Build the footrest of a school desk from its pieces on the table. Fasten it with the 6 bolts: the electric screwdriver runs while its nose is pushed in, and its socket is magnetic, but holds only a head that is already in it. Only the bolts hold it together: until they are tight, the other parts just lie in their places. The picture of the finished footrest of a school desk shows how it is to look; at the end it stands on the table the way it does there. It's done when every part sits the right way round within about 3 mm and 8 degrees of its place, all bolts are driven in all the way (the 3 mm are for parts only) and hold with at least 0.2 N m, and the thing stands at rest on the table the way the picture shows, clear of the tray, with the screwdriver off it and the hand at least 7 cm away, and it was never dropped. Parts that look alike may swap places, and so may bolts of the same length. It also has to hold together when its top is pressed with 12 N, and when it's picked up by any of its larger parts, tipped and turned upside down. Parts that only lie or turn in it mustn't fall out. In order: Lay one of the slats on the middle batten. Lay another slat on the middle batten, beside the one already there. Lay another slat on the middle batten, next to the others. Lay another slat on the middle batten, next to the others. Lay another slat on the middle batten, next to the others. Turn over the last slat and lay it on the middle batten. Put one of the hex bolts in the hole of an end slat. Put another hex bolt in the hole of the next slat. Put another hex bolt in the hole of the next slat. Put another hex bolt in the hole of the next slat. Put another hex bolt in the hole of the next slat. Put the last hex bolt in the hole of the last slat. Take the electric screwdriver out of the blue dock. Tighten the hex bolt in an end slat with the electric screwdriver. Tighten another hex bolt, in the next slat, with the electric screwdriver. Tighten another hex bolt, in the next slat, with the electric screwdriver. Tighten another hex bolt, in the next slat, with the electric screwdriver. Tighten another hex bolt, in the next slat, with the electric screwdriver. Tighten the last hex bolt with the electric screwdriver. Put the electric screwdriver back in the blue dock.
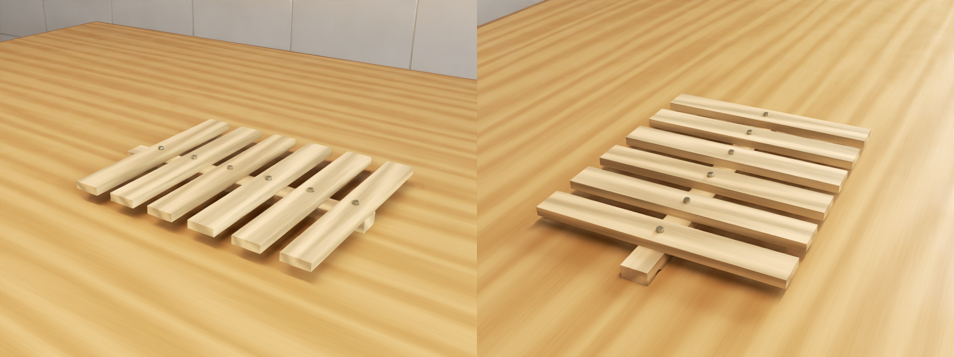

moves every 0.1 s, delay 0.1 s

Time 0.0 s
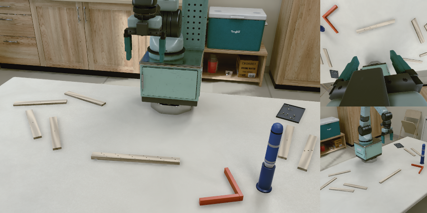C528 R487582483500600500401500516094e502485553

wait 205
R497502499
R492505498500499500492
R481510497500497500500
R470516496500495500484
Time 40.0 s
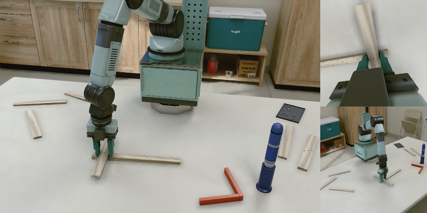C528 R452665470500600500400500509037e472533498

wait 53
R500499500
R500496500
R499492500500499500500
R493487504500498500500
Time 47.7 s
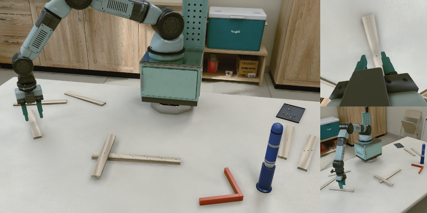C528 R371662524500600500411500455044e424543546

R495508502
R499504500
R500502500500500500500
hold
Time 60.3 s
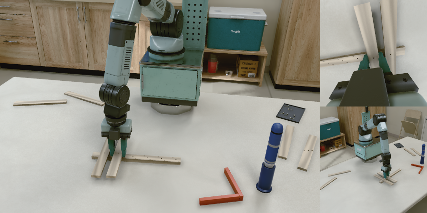C528 R464665469500600500400500508030e479530497

R500502500
R500502500
R500502500
R500502500
R501501500
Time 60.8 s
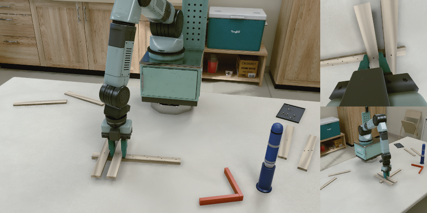C528 R464665469500600500400500508030e479531496

R502501500
R503501500
R503500500
R502500500500500500500
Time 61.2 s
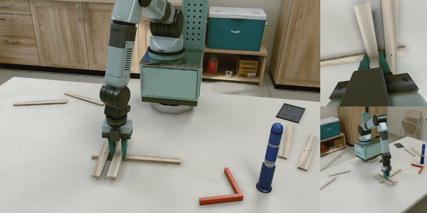C528 R464665469500600500400500508030e479531496

hold
hold
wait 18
R500500500500500500514
R500500500500500500507
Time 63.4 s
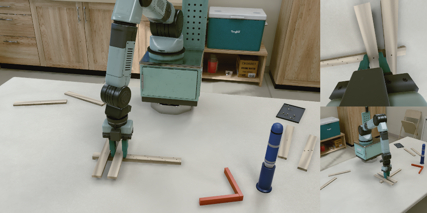C528 R465665469500600500400500508030e480531496

hold
hold
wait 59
R500498500
R500494500
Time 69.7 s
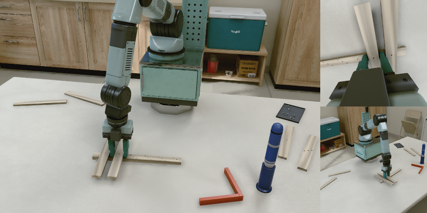C528 R465665469500600500400500508037e480531496

R497489503500499500500
R492485509500497500500
R483484517500494500504
R474485527500491500500
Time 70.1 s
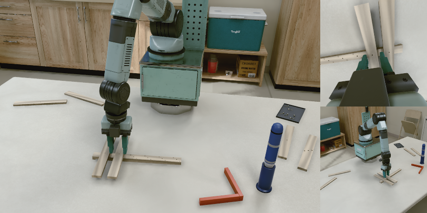C528 R463660472500600500400500505037e477526500

R468489534500489500500
R466493538500488500500
R464495541500487500500
R465496543500486500500
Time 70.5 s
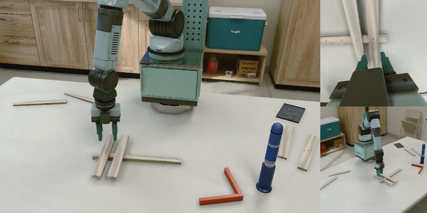C528 R450656486500600499401499490041e464521511

R468496542500486500500
R467497547501486500500
R469499548501486500504
R471500548500486500500
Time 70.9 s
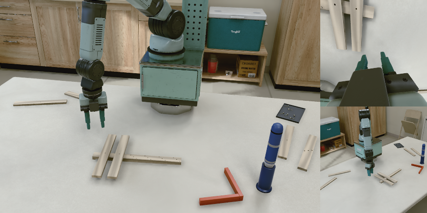C528 R438655502500600500404500472041e454519521

R472500549500486500500
R475500549500486500500
R476500550500486500500
R478501550500486500500
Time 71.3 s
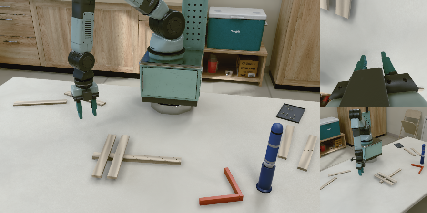C528 R426655522500600499411500454045e443518537

R479502552500486500503
R481503552501486500500
R483504553501486500500
R485505553500486500496
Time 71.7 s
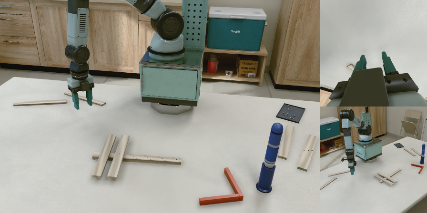C528 R418656542500600499422500437048e436518554

R487506553500487500500e491505542
R487505554500487501500
R489505551500487501500
R491507550500488500500
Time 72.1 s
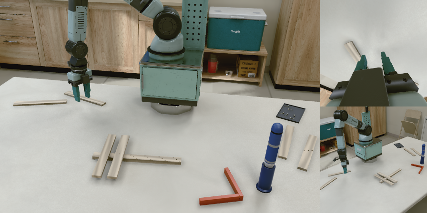C528 R412658567500600499438499422044e431521578

R494510542500490500500
R495512531500493500500
R498511518501495500500
R499509509
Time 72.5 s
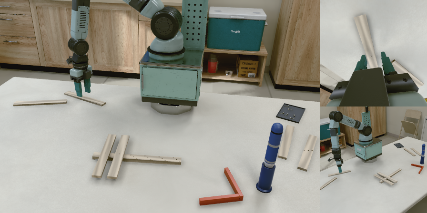C528 R409662582500600499448499414044e430525590

R500506502
hold
hold
R500500500
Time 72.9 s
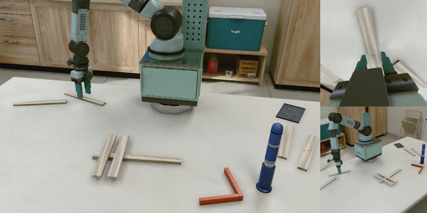C528 R409664584500600500450500413044e429526589

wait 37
R500501500
R500504500
R500508500
R500511500
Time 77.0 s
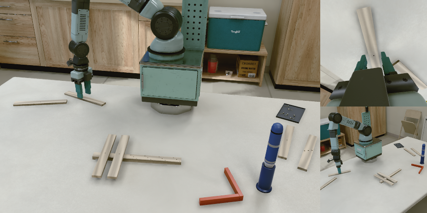C528 R409665584500600500450500414044e429527589

R499511501
R499507500
hold
hold
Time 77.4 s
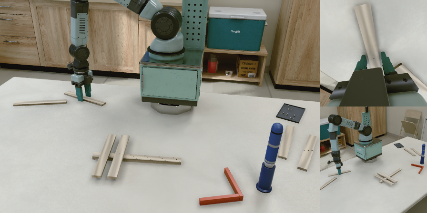C528 R409669584500600500450500414044e426530588

R500500500500500500460
R500500500500500500460
R500500500500500500460
R500500500500500500470
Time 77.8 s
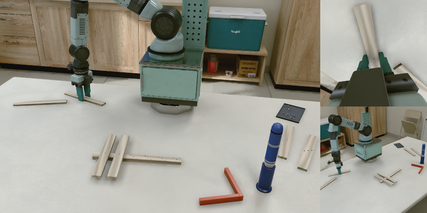C528 R409669584500600500450500414030e426530587

hold
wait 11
R500497500
R500493500
R500486499
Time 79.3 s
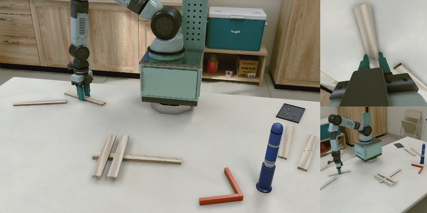C528 R409668584500600500450500414030e427530588

R500479496500501500500
R501476488500503500500
R504478477499506500500
R506482464500508500500
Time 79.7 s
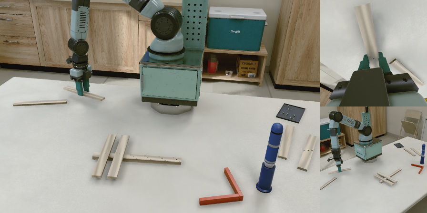C528 R409660580500600500447500415030e431524588

R509488453500511500500
R510493446500512500500
R512495443500513500500
R512496443500513500500
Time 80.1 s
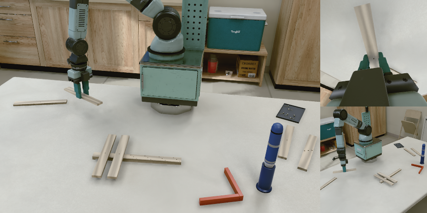C528 R413655561500600500435500424030e433518573

R515498443500513500500
R517500446499513500500
R519500446499513500500
R522500448500514499500
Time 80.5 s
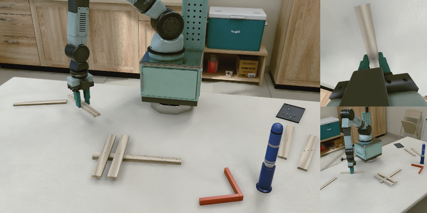C528 R419655538499600500422499438030e437517552

R525500449500514499500
R529501450500514500500
R531502451499513500500
R532503452500513500500
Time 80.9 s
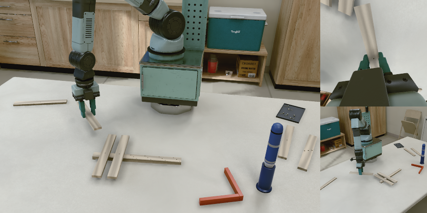C528 R430655517500600500411500454030e445517535

R532502452500513500500
R534502453500514500500
R535502455499514500500
R536503458500513500500
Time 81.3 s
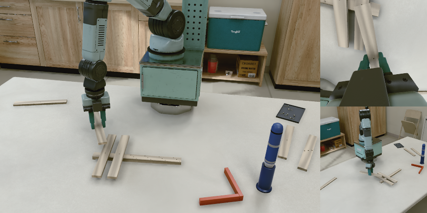C528 R445656496500600500403500475030e460519515

R538503458500513500500
R542503458500513500500
R543503461499513500500
R543505464499512500500
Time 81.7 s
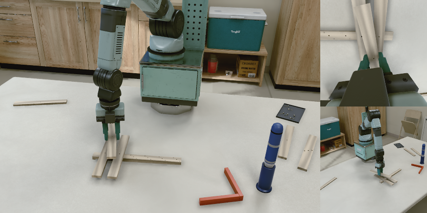C528 R459657481500600500400500491030e471521506

R540508469500511500500e540512478
R534511476500509500500
R524512483500507500500
R513511492
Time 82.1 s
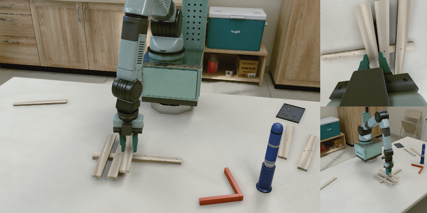C528 R475661468499600500400499507030e489527496

R506508497
R502505499
hold
R499501500500501500500
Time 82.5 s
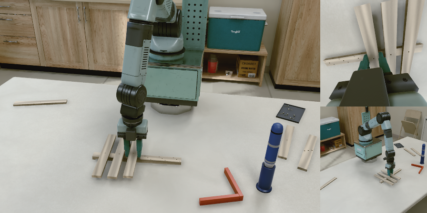C528 R477664468500600500400500508030e490529495

hold
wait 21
R500501501
R500503501
hold
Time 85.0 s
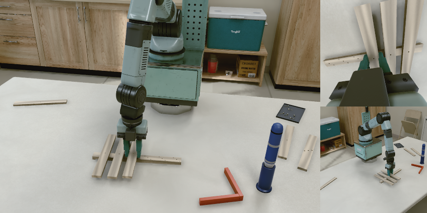C528 R477664468500600500400500509030e490529494

R500502500
R500502500
R500503500
hold
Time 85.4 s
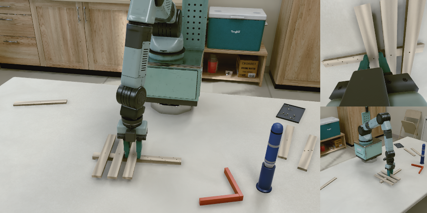C528 R477665468500600500400500509030e489530494

R500501500
R500501500
R501501500
R502500500
hold
